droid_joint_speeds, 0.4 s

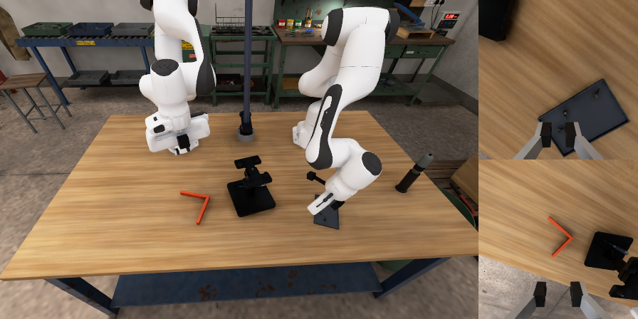R joints -10 -30 25 154 15 54 -22, 419 -261 279, 1 0 -100, -43 90 -1, 28. L joints 16 19 -5 135 26 38 26, 518 246 77, -20 -21 -96, -61 79 -5, 16. Camera 991 -105 770, -72 5 -69, 6 100 1

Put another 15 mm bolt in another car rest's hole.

[0.00, 0.00, 0.00, 0.00, 0.00, 0.00, 0.00, 0.65, -0.01, 0.08, 0.03, 0.09, 0.09, -0.31, -0.07, 0.81]
